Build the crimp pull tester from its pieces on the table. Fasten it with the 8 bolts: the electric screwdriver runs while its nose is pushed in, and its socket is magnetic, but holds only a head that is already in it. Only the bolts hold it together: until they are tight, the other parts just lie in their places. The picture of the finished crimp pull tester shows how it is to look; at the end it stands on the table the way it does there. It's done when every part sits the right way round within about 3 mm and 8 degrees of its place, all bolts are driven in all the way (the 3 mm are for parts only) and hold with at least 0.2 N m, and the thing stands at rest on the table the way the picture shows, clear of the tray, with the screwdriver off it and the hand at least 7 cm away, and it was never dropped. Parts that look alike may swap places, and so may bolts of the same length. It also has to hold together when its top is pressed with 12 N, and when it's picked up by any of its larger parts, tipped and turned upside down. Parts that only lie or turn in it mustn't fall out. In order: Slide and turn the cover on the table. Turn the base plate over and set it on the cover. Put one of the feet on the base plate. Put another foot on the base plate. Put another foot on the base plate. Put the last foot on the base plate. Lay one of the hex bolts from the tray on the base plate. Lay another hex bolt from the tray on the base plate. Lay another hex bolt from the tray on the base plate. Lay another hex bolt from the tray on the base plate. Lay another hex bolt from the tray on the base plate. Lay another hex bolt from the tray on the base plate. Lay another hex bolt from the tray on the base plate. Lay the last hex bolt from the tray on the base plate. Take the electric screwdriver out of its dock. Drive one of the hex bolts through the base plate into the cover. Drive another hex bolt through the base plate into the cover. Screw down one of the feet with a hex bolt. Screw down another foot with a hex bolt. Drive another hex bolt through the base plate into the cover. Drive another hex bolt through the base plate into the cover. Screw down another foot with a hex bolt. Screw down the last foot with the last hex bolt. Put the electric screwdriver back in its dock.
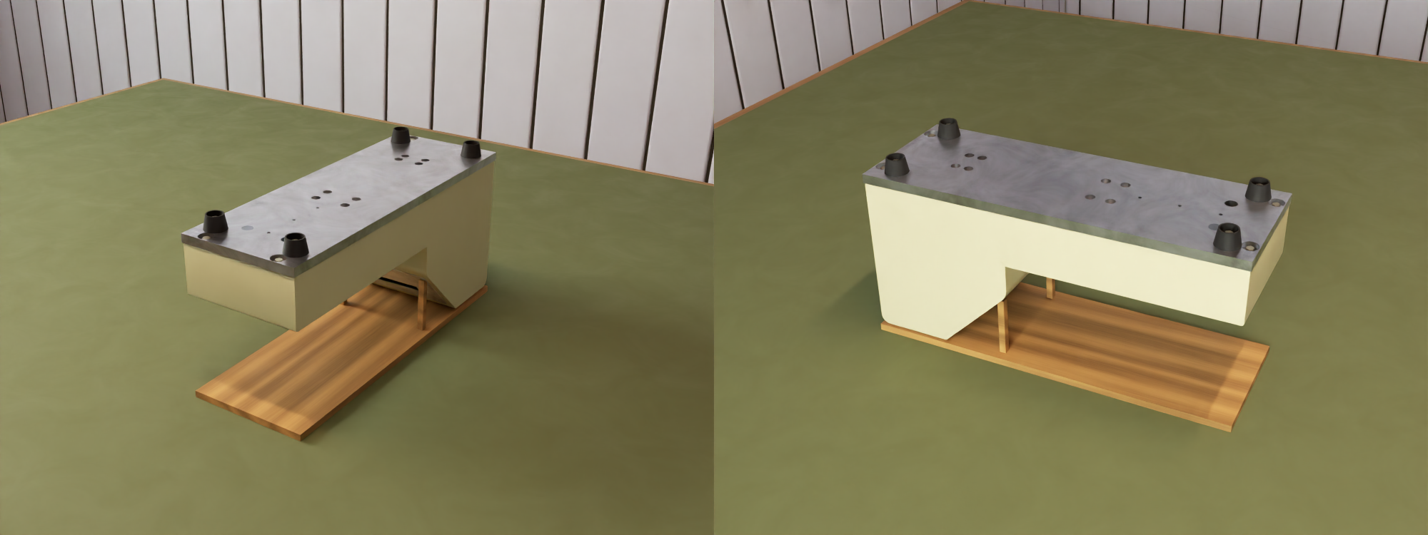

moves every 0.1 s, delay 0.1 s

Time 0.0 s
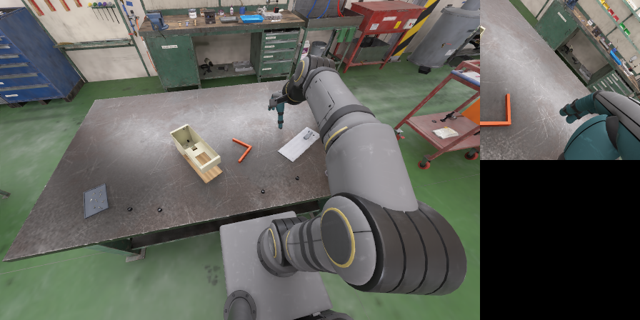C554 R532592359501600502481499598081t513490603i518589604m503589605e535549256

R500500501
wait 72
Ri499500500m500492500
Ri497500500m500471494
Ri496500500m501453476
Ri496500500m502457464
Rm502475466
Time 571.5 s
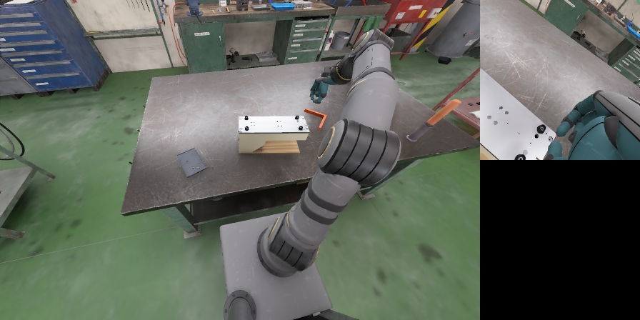C554 R567587381485598489496510599003t514529590i515550592m506537562e545551292

B534474500
B527479500
B514489500
R499498497
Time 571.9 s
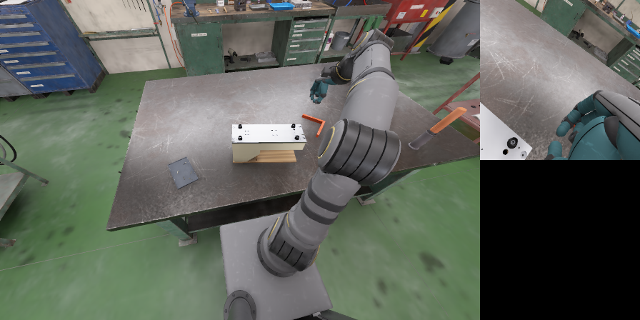C553 R568585381485598489498511599003t514529590i515550592m506537562e544548291

hold
hold
hold
hold
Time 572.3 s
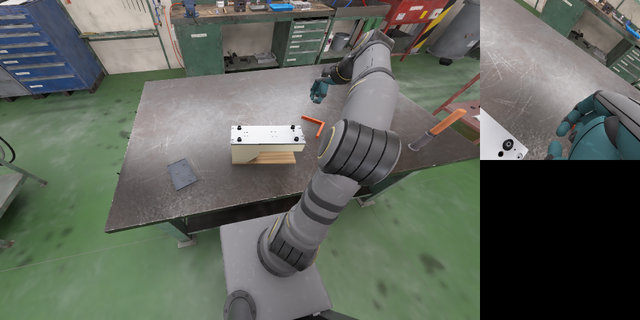C553 R567585380485598489498511599003t514529590i515550592m506537562e544548291

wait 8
R500501501
R502507502499495499500
R503516503498490497500
R506525505497484496500
R508530506497481495500t500499500i500501500
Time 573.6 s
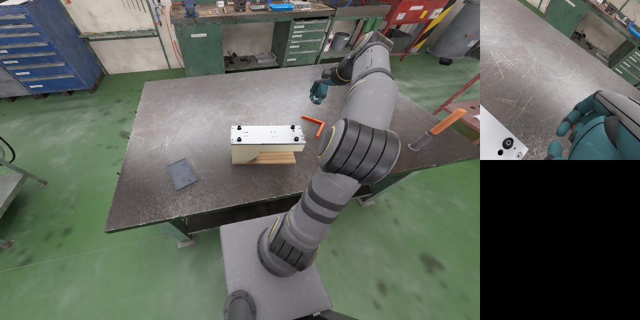C554 R568590380487598488493511599003t514529590i515550592m506537562e546552291

R509533507497478494500
R509533506497478494500
R508533506497478493500
R508534505497478494500
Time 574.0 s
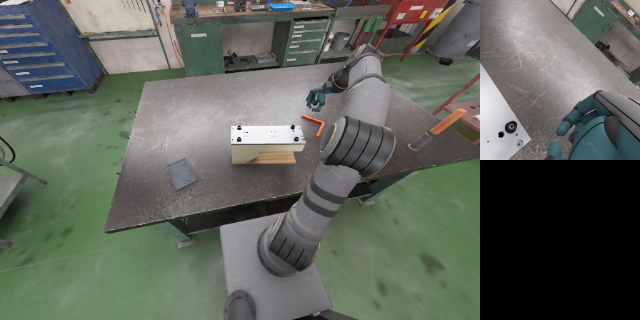C554 R571600382496598482471516594004t514528590i515551592m506537562e549555297

R508534506497478494500
R509535506496478494500
R509534507496478493500
R509534507496478493500
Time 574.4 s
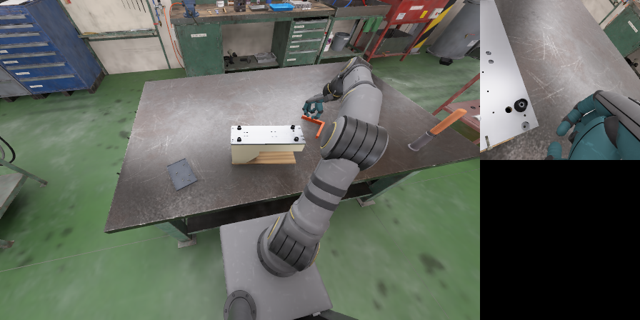C554 R574611384508598479450522584004t514528590i515551592m506537562e553560303

R509533507497478494500
R509533506497478494500t501499500i500501500
R508533507497478494500
R509533507497478494500t500499500
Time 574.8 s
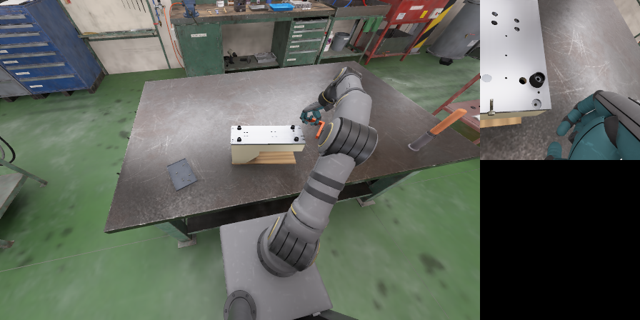C554 R578622386520596479433529568004t514528590i515551592m506537562e557567309

R509533507497478494500
R509532506497478494500
R507528504497481494500
R506523503497485495500
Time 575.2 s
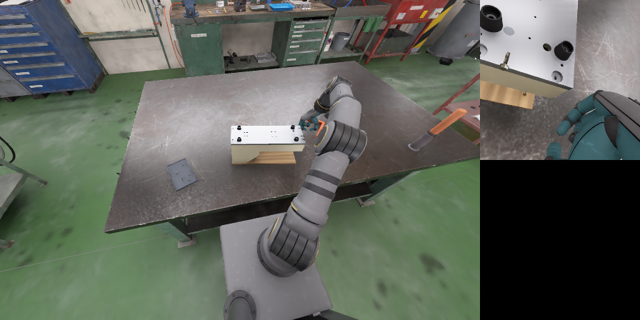C554 R581633389531593482420536548005t515527590i515552592m506537562e559574315

R504515502498490497500
hold
hold
hold
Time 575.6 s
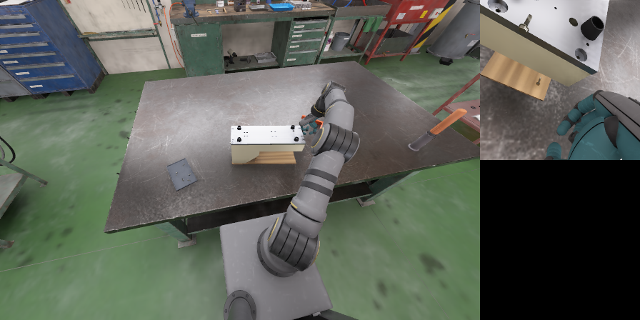C554 R583639390537591484416540535005t515527590i515552592m506537562e559578318

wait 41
Rt500498502i499503503
Rt500490510i498512511
Rt500477514i497526513
Rt500469511i499531509
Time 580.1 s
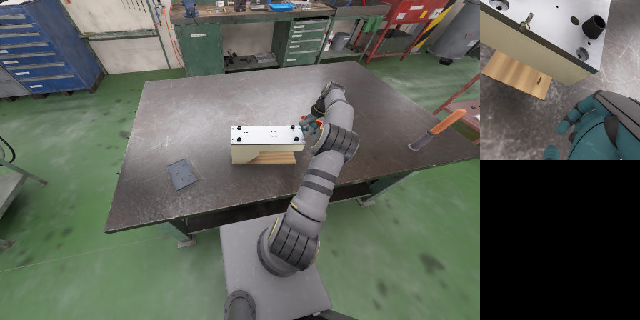C554 R583639390537591484416540535020t515518599i513564602m506537562e559578318

Rt499475505i500525502
Rt499483500
Rt498491499
hold
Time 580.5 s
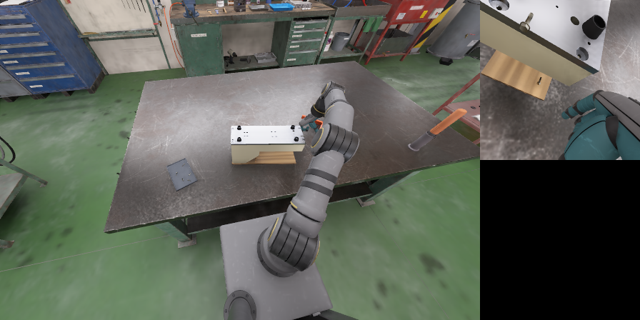C554 R583639390537591484416540535060t513490603i513589604m506537562e559578318

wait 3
R500500499500502501500t500502501i500498501
R500501499499506505500
R500502499498510509500t500504501i500496501
R500503499497513512500
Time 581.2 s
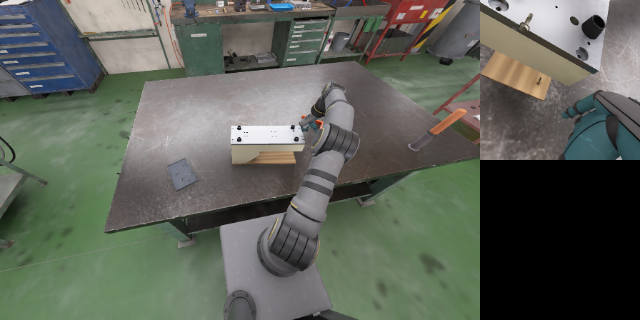C554 R583639389536592483416539537060t513490603i513588604m506537562e559578318

R500503498497515514500t500505501i500497501
R500504498497516515500i500497501
R500504498497517516500i500494500
R501504498497517516500t500503500i500495500
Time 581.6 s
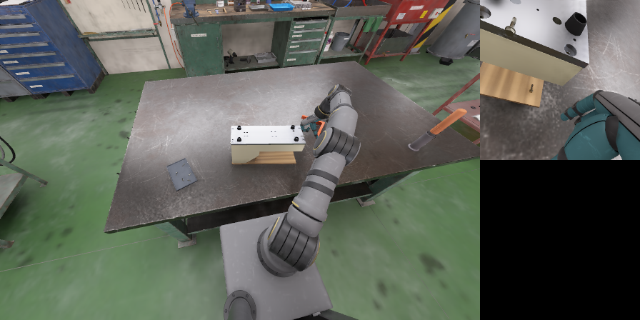C554 R582641388516595475418527551053t513495605i513583606m506537562e564584319

R501505497496517516500
R501505497496517516500i500497500
R500504497496517515500t500505499i500495500
R500504497497517515500t500503500
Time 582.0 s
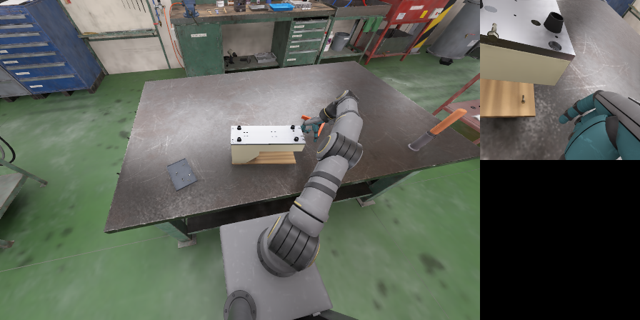C554 R582642387497596471425517563047t513498605i513579605m506537562e567588319

R500504497497517515500t500504500i500496500
R501505496497517516500t500504500i500496500
R501505496497516516500t500509500i500495500
R501505496497516516500t500503500i500495500
